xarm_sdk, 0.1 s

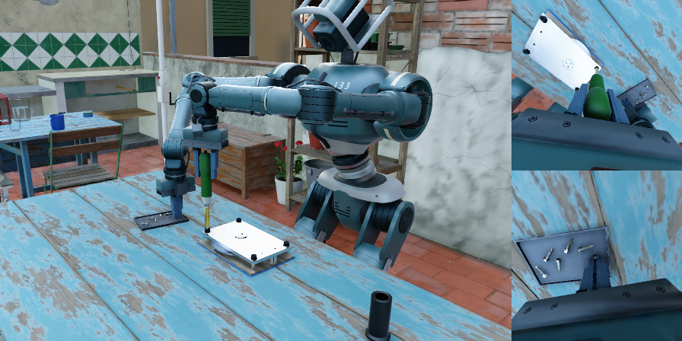R 442 -299 15, 0 0 -100, -99 11 0, 3. L 462 -102 203, 1 1 -100, 50 -87 0, 34. Base. Camera 1112 856 567, -62 -72 -30, -76 65 1
right.set_servo_cartesian([441.9, -299.4, 15.5, -179.8, 0.3, -96.1])
right.set_gripper_position(22)
left.set_servo_cartesian([462.1, -102.2, 202.8, -179.9, -0.5, 29.8])
left.set_gripper_position(266)
base.move(0.0, 0.0, 0.0)

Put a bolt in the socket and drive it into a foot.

right.set_servo_cartesian([442.1, -299.5, 15.4, -179.7, 0.2, -96.0])
right.set_gripper_position(0)
left.set_servo_cartesian([462.8, -101.4, 198.8, -179.9, -0.4, 29.7])
left.set_gripper_position(0)
